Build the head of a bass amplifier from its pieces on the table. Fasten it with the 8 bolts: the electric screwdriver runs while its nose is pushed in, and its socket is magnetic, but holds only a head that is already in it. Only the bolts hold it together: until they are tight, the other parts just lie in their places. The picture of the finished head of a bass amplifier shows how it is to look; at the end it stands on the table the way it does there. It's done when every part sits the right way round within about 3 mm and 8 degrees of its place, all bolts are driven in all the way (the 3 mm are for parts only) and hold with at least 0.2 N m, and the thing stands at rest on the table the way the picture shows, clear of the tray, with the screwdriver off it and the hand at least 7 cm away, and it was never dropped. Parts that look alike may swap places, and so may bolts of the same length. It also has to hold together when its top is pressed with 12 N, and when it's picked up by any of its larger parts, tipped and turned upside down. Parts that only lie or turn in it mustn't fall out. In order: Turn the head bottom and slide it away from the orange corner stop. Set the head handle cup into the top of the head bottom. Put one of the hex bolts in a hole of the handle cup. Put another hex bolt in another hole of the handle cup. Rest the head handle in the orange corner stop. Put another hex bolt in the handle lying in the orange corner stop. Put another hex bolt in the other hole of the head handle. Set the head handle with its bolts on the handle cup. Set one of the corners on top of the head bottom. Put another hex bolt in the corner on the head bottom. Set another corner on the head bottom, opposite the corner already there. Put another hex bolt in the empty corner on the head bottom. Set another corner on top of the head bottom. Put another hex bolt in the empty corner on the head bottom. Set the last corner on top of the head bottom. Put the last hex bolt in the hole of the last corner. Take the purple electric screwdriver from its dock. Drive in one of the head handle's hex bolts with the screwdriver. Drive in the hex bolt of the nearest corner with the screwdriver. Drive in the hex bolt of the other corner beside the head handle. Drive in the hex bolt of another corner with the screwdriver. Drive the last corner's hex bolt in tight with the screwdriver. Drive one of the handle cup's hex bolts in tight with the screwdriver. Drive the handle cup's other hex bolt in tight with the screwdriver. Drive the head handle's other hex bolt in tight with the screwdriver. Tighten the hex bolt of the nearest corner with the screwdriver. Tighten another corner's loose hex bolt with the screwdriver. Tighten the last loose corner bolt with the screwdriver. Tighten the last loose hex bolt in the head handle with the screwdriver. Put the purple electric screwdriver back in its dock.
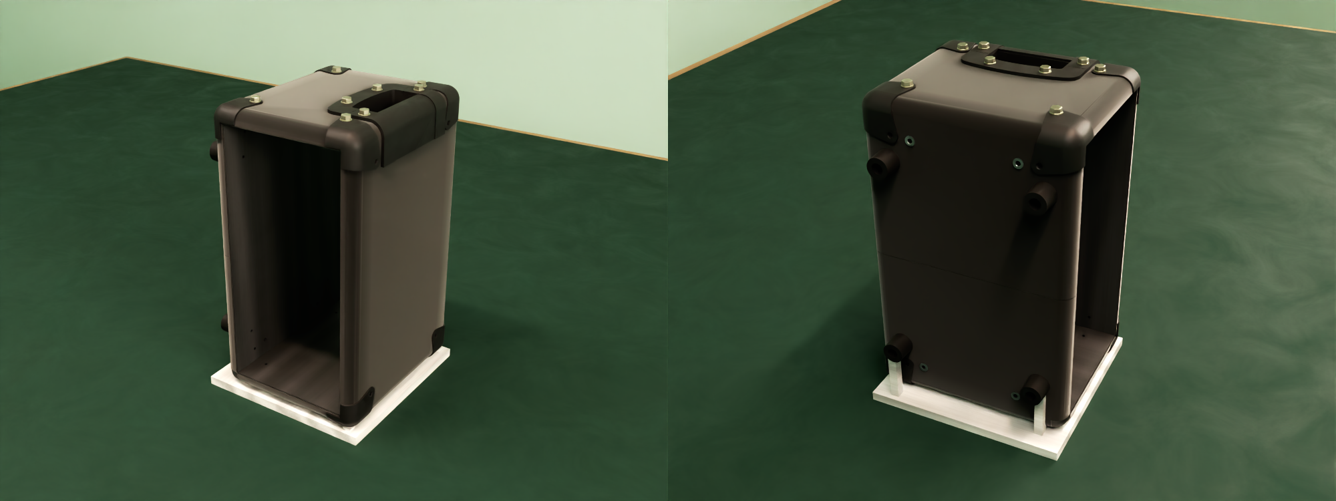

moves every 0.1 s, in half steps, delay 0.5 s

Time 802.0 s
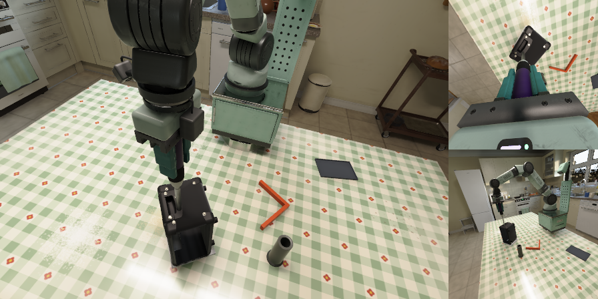C545 R488576315500600500541500591030e503496392

hold
hold
hold
hold
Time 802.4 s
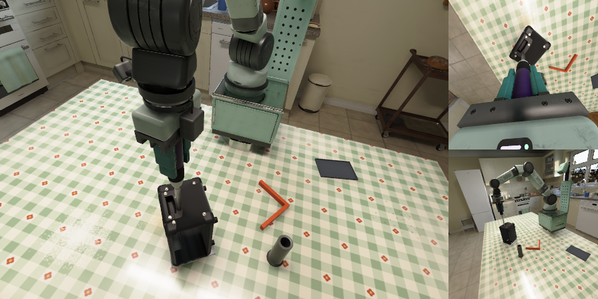C545 R488576315500600500541500591030e503496392

hold
hold
hold
hold
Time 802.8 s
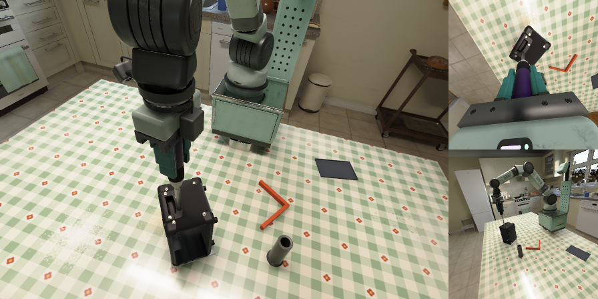C545 R488576315500600500541500591030e503496392

hold
R500508502
hold
R500508502
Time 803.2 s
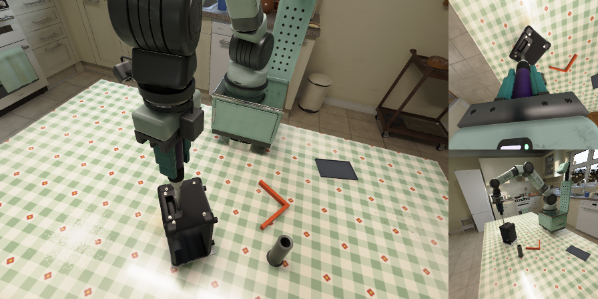C545 R488576315500600500541500591030e503496392

R500508502
R500510500
hold
hold
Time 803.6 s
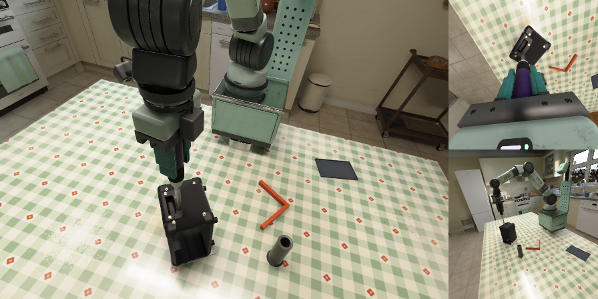C545 R488576315501600500541500591030e503496392

hold
hold
hold
hold
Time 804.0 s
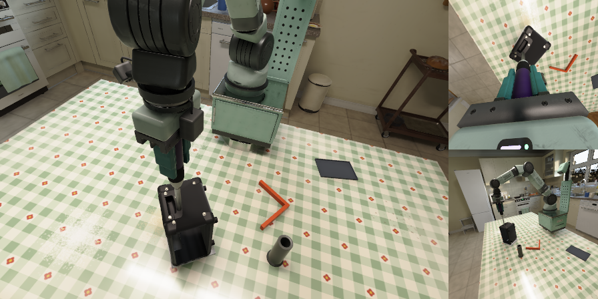C545 R488576315501600500541500591030e503496392

hold
hold
hold
hold
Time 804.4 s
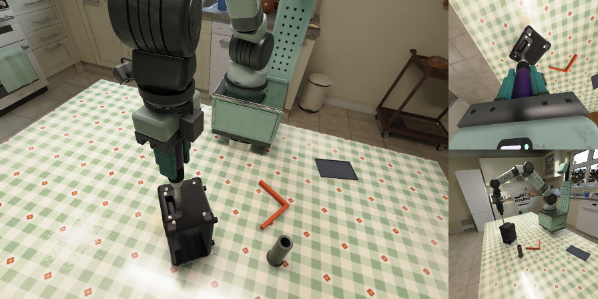C545 R488576315501600500541500591030e503496392

hold
hold
hold
hold
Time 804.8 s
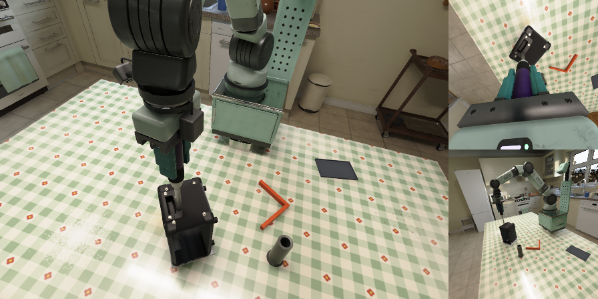C545 R488576315501600500541500591030e503496392

hold
hold
hold
hold
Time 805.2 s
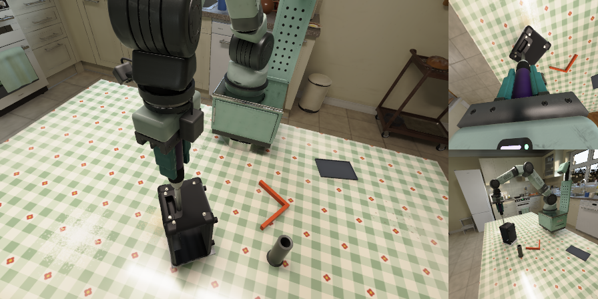C545 R488577315501600500541500591030e503496392

hold
hold
hold
R500510500
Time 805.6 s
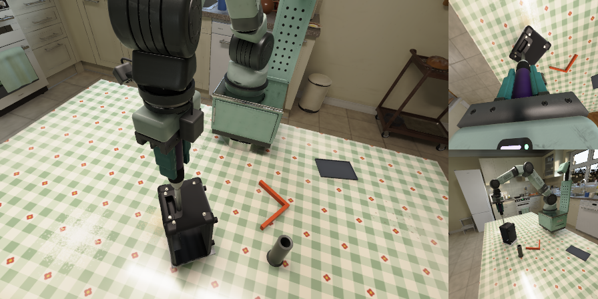C545 R488577315501600500541500591030e503496392

R500516500
R500520500
R500520502
R500524502
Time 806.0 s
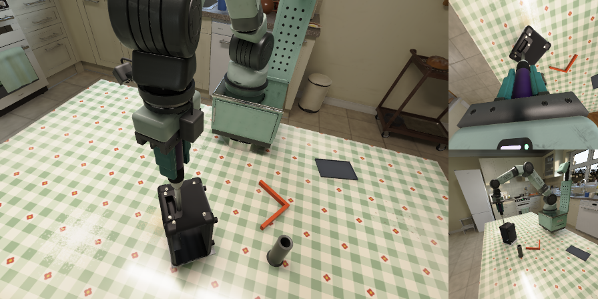C545 R488577315501600500541500591030e503496392

hold
R500526500
hold
R500528502
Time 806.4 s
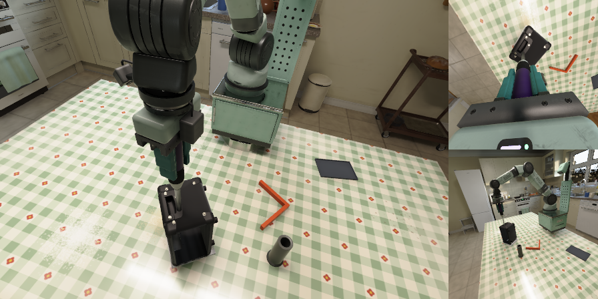C545 R488577315501600500541499591030e503497392

hold
hold
hold
hold
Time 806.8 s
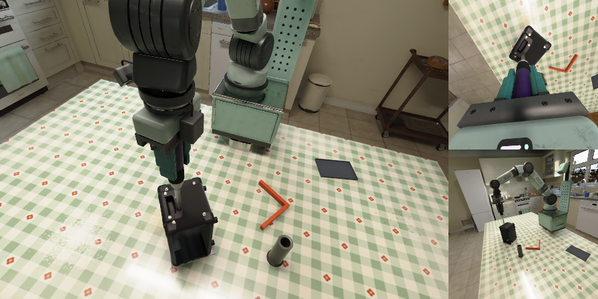C545 R488577315500600500541499591030e503497392

hold
Re505504493
hold
hold
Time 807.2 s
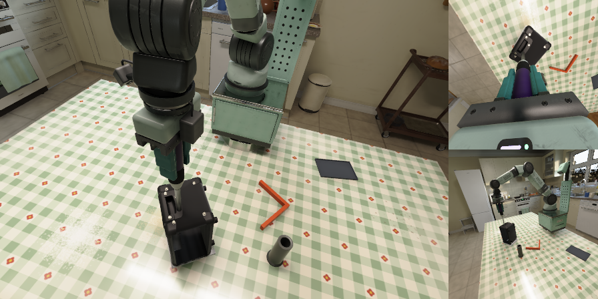C545 R488577315501600500541500591030e503497392

hold
hold
hold
hold
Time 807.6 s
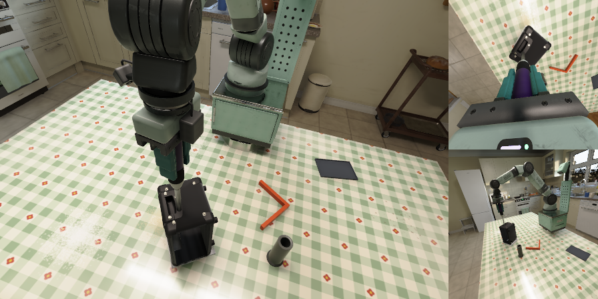C545 R488577315501600500541500591030e504496392

hold
hold
hold
hold
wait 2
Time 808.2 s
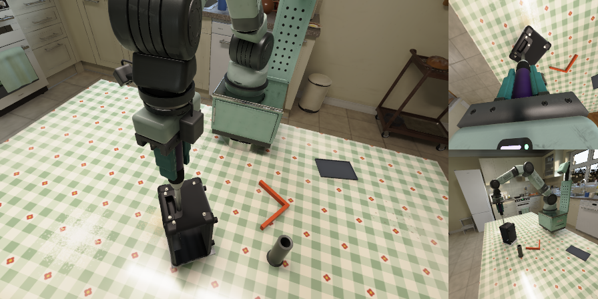C545 R488577315501600500541500591030e504496392

hold
hold
hold
hold
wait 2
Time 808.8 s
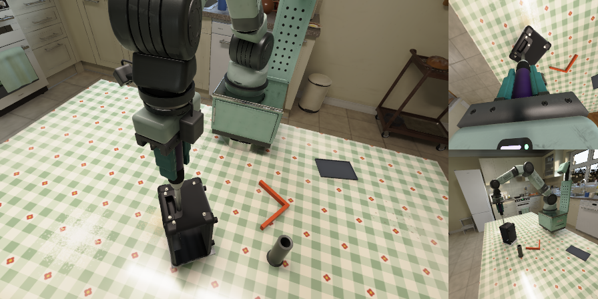C545 R488577315501600500541500591030e504496392

hold
hold
hold
hold
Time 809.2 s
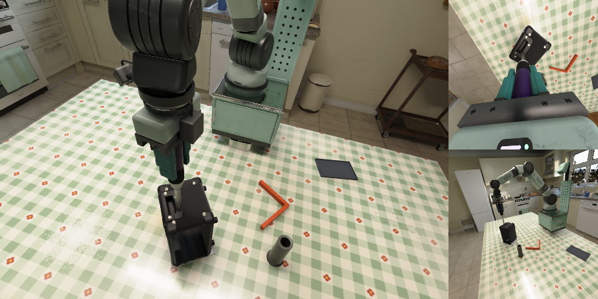C545 R488577315501600500541500591030e504496392

hold
hold
hold
hold
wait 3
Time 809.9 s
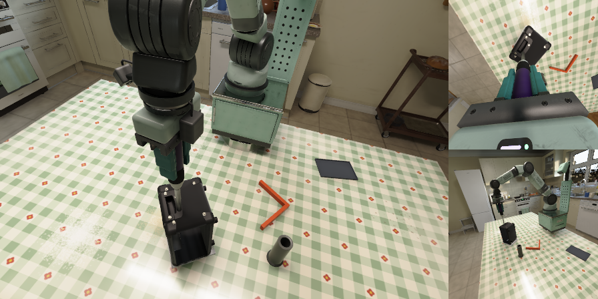C545 R488577315501600500541500591030e504496392

hold
hold
hold
hold
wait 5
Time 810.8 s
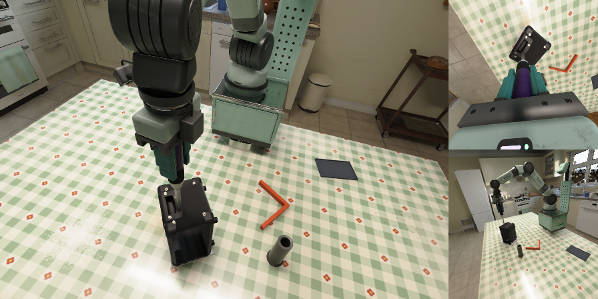C545 R488577315501600500541500591030e504496392

hold
hold
hold
hold
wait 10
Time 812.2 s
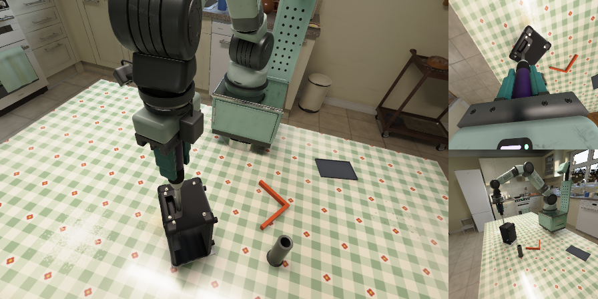C545 R488577315501600500541500591030e504496392

hold
hold
hold
hold
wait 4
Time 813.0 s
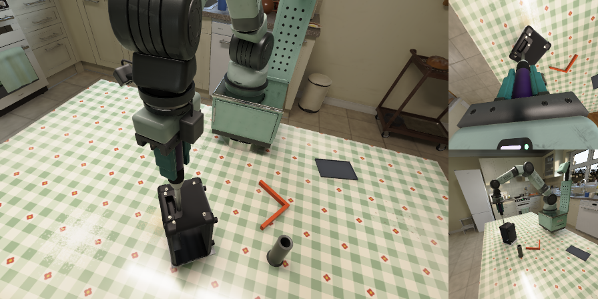C545 R488577315501600500541500591030e504496392

hold
hold
hold
hold
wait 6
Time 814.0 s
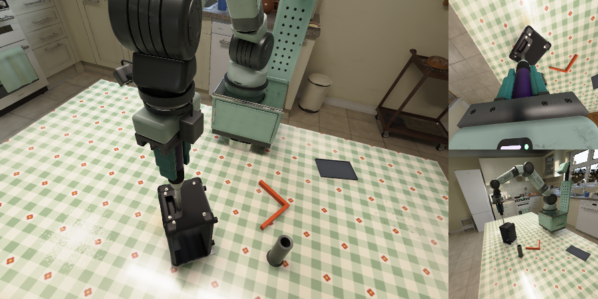C545 R488577315501600500541500591030e504496392

hold
hold
hold
hold
hold
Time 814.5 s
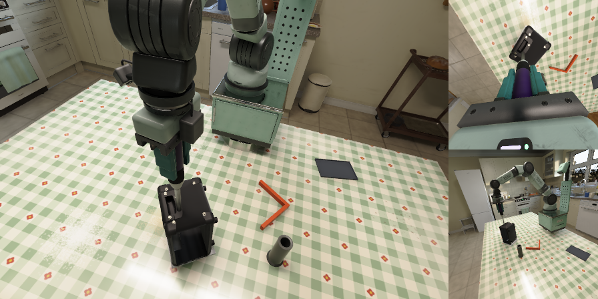C545 R488577315501600500541500591030e504496392

hold
hold
hold
hold
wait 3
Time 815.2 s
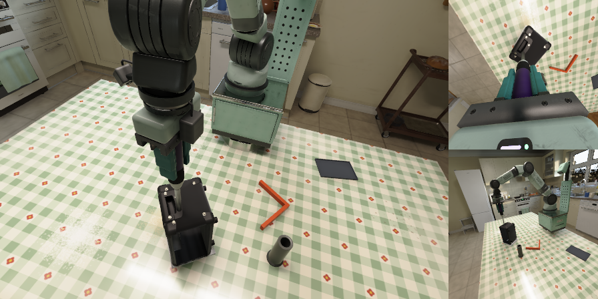C545 R488577315501600500541500591030e504496392

hold
hold
hold
hold
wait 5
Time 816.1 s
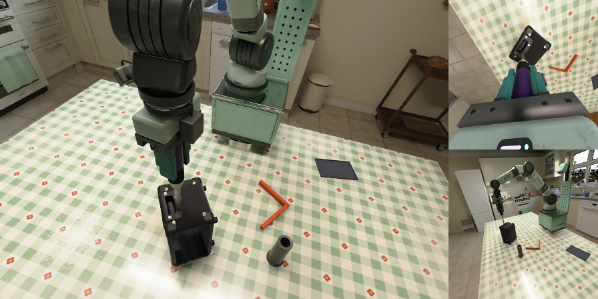C545 R488577315501600500541500591030e504496392

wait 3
R502518502
R501504504
R501498504
R502498502
R494502499503500494500
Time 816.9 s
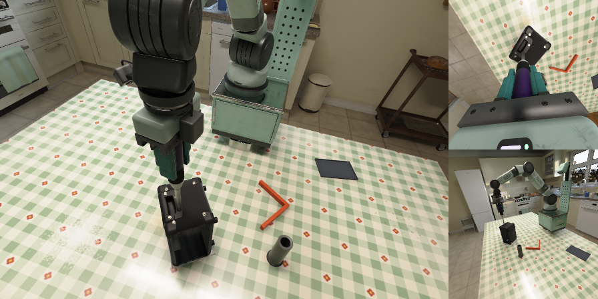C545 R488577315501600500541500591030e504496392

R482504496506500485500
R471506494507500477500
R463508493508500471500
R459512491508500467500
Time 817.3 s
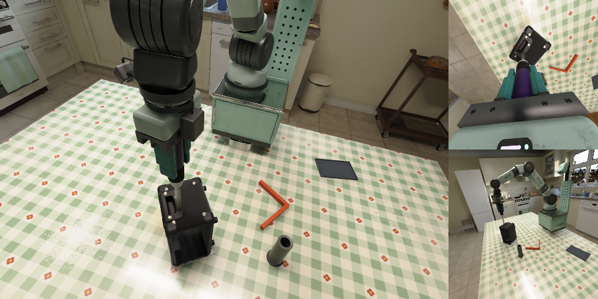C545 R488576315500600499541500591030e504496392

R461516491510500467500
R465518491510500467500
R467520494508500469500
R472518494507500475500
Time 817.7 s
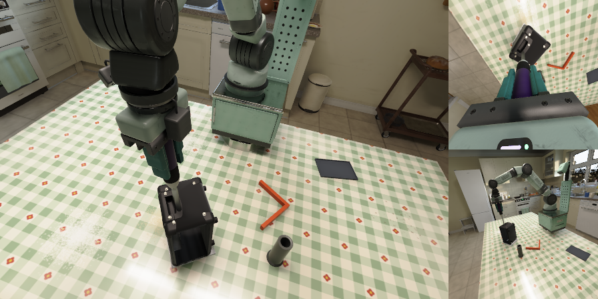C545 R484576314510599502541494591030e499500390

R480516495504500482500
R490510499503500490500
R496504501
R500498502
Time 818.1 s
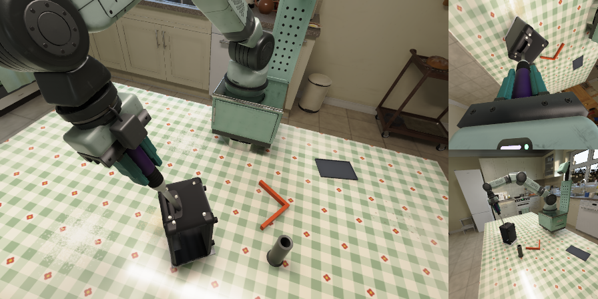C545 R476578312534594508537478590030e486514382

R499492504
R500484502
R500476502
R504480497501498504500
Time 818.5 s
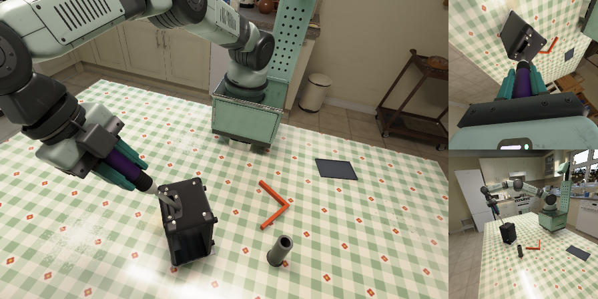C545 R471580311547587511534470589030e480527378

R509484491501498510500
R518484482502498518500
R525482475501498526500
R528482473502498531500
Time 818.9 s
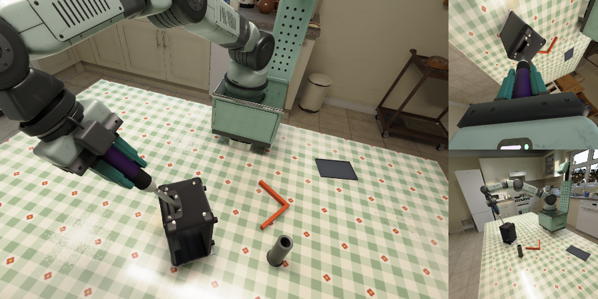C545 R471579311547588511534470589030e480526378

R525484475502498531500
R521488480501498526500
R516492488502498518500
R509496493
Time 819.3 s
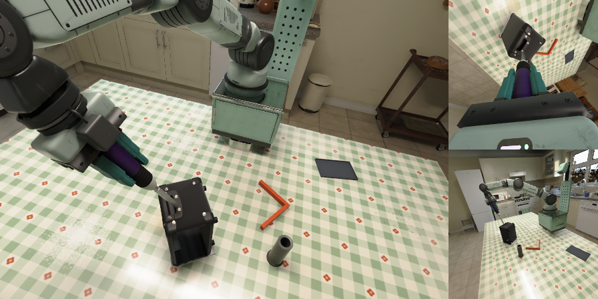C545 R473575309540591513535472589030e484524376

R502498496500500502500
hold
hold
hold
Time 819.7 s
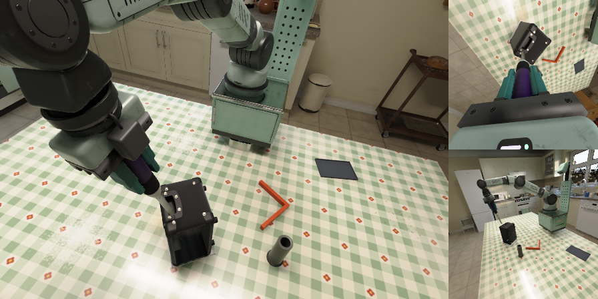C545 R478572304520597514539479590030e494520373

hold
hold
hold
hold
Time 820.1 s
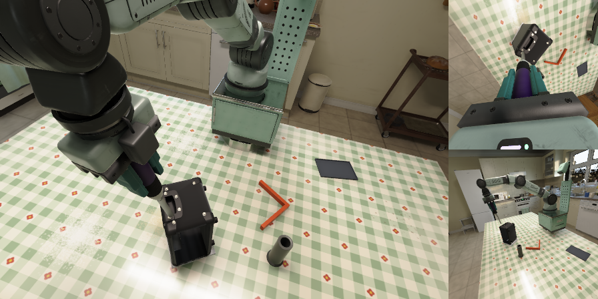C545 R479572303516598515540480590030e496520372

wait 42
R500500500
R496508501
R491518505
R491516505
R496508501
R498500500
hold
hold
hold
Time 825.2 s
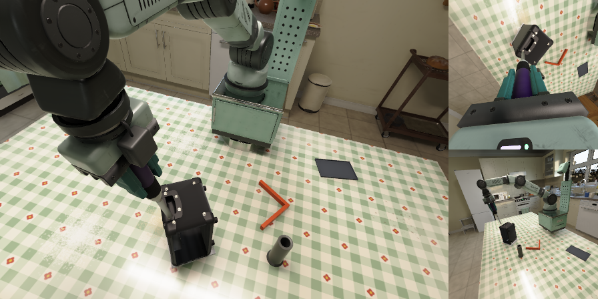C545 R478574304516598515540480590030e495519373

hold
R500500500
hold
R500502502
R505500505498500504500
R516498514491500511500
R525498521484500518500
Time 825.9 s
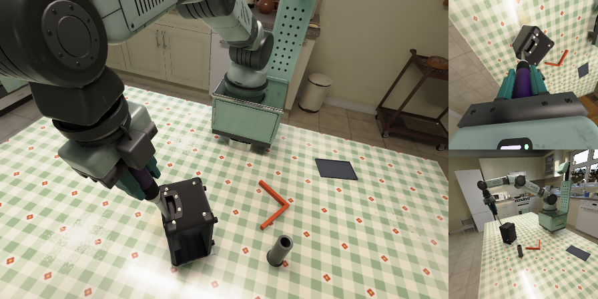C545 R478575304516598515540480590030e495520373

R529498526481500520500
R523498523484500518500
hold
R503500504
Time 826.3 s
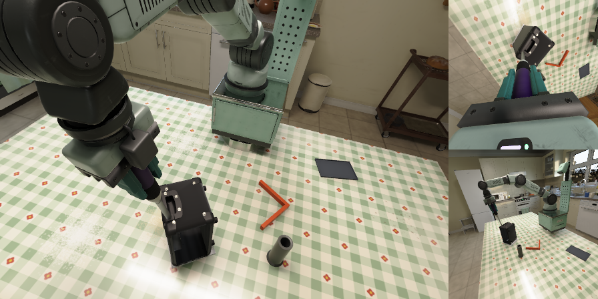C545 R479576305514598513540483590030e495518374

hold
hold
hold
hold
